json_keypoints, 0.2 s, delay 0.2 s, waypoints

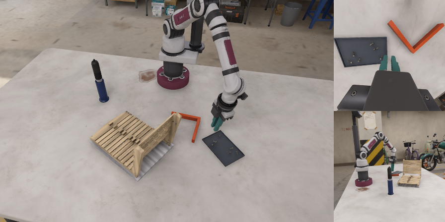R 335 240 51, -12 -13 -98, -79 -59 17, 10. Camera 993 191 765, -69 -16 -70, -22 98 -1
{"arm": {"points": [349.8, 255.6, 168.7, 347.1, 249.0, 47.9, 323.2, 231.2, 53.2]}}

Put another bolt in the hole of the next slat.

{"arm": {"points": [343.1, 269.2, 161.4, 351.9, 271.9, 40.9, 324.7, 258.9, 42.4]}}
